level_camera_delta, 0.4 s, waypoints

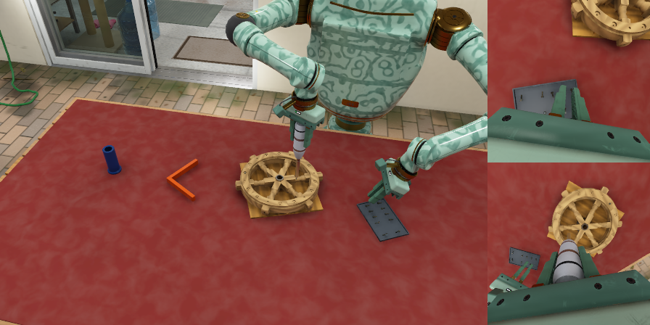R 155 748 904, 0 100 -1, -73 1 68, 37. L 385 923 839, -44 89 6, 9 -2 100, 12. Base. Camera 985, -1 68 73, 100 1 0

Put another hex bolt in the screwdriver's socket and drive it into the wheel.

R400509493500500500490 L517519476504460444500 B500501500
